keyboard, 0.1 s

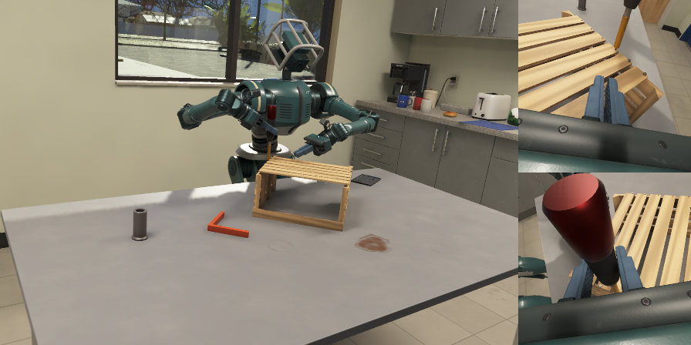R 76 315 1665, 84 48 24, 27 0 -96, 29. L 182 407 1710, -80 37 -48, -51 1 86, 4. Base. Camera 589, 2 28 96, 100 -8 0

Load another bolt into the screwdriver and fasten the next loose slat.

R> a1 f1 x29 L> z3
